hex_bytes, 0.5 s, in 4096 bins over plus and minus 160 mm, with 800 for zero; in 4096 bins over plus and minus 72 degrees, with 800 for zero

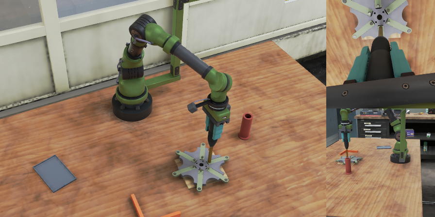R 200 1099 1080, 0 100 0, -45 0 89, 36. Camera 1290, 2 68 74, 100 -3 0

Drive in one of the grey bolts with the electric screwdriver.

80280380D800800800B9E
